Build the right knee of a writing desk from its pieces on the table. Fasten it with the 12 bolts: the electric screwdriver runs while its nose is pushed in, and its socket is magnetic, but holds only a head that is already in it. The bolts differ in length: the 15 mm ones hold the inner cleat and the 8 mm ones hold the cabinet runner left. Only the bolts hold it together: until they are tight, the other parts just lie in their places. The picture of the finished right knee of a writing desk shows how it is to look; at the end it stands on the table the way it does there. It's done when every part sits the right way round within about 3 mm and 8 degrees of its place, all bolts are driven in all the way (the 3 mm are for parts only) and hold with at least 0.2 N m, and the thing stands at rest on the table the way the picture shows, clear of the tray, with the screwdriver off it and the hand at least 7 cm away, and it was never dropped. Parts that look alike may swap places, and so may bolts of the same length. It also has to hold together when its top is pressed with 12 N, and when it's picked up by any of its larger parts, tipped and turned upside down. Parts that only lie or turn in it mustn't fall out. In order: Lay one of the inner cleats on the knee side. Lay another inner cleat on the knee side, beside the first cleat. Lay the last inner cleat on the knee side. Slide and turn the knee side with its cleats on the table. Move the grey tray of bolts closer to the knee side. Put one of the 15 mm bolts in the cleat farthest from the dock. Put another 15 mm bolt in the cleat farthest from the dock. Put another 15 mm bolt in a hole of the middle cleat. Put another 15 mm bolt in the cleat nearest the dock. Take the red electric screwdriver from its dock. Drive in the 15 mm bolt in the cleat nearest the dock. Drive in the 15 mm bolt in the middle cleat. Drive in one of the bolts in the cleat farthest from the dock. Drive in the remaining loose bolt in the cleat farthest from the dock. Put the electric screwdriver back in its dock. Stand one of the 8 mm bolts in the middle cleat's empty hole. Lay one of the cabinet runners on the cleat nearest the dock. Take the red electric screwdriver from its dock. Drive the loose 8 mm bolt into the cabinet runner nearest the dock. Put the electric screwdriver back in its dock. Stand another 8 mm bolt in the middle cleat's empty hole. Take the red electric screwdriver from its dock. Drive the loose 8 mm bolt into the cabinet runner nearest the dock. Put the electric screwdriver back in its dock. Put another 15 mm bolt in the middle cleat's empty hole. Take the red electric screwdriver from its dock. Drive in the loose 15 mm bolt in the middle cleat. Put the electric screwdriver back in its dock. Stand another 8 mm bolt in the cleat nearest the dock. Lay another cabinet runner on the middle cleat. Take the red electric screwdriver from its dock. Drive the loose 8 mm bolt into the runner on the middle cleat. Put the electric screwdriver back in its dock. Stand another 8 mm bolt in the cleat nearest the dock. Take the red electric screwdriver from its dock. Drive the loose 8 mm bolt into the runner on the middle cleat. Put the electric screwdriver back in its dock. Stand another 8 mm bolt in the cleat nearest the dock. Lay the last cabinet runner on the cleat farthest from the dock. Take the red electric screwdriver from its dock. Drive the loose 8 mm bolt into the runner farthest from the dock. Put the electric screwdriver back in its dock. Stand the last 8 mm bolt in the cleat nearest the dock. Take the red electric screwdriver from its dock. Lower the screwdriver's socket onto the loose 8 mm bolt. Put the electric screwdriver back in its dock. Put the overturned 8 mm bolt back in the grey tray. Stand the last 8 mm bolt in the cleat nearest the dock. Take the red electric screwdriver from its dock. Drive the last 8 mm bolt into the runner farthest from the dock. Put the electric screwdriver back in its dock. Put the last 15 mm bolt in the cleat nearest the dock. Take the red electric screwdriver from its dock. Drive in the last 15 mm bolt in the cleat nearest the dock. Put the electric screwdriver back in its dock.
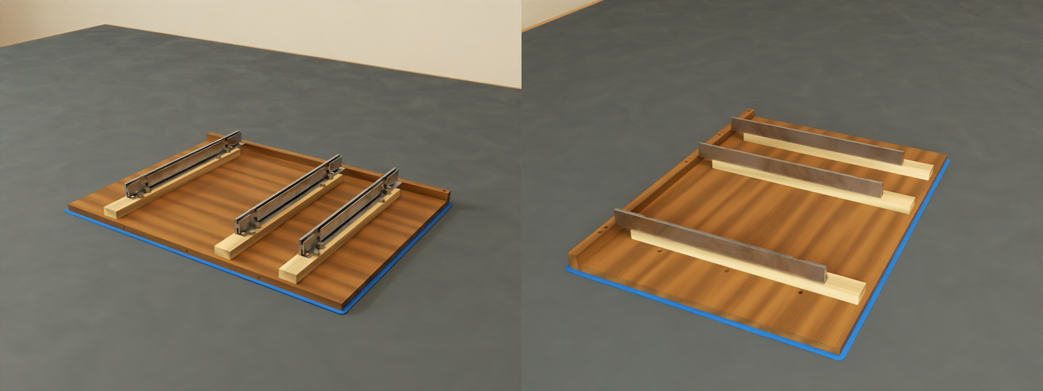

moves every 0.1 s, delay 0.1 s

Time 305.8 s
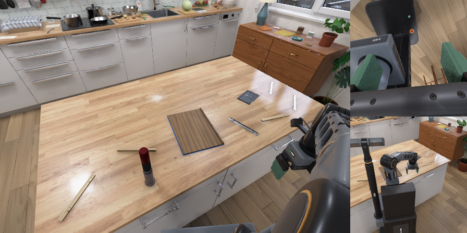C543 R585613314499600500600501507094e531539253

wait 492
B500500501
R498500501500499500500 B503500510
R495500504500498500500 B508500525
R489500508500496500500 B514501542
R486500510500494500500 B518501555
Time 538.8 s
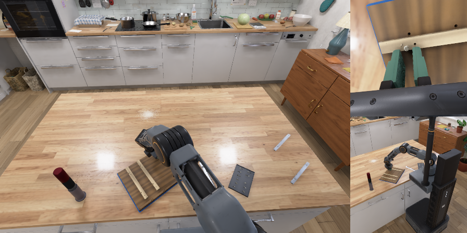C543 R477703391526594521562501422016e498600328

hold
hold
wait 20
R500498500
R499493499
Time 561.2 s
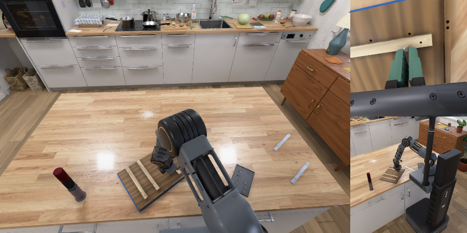C543 R497701367526594521562501422006e504580322

R501503500
hold
R500502500
R500502500
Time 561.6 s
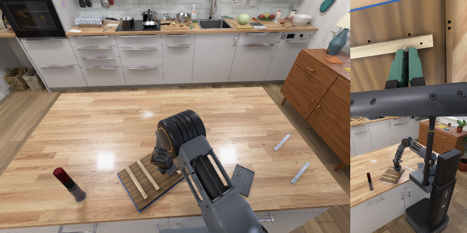C543 R497703367526594521562501422006e504581323

hold
hold
hold
hold
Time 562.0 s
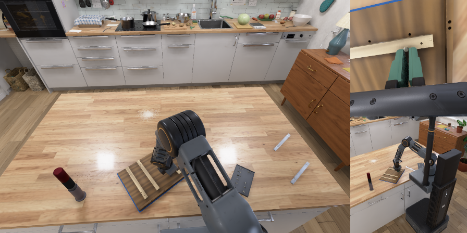C543 R497703367526594522562501422006e503581323

hold
hold
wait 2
R500502500499500500515
R500502500499500500510
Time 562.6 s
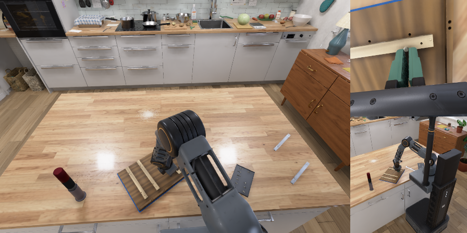C543 R497703367526594522562501422006e503581323

hold
hold
hold
hold
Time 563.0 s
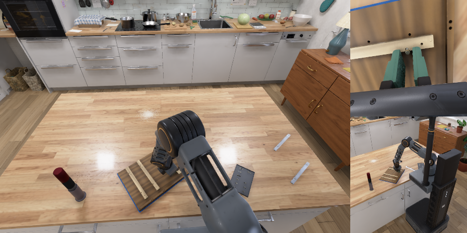C543 R497703367526594521562500422016e504581323

hold
hold
hold
hold
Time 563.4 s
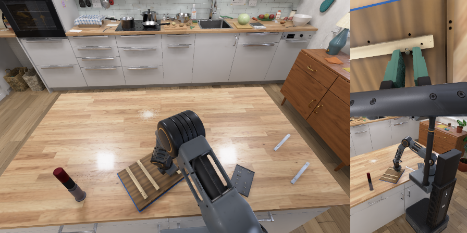C543 R497703367526594521562500422016e504581323

hold
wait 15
R500496499
R498489498500500500494
R501482497
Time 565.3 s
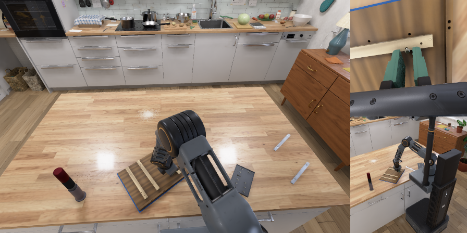C543 R496702366526594521562500422016e504581323

R507478496499502500500
R521482495495506499504
R536493493491511498500
R545502492487515499500
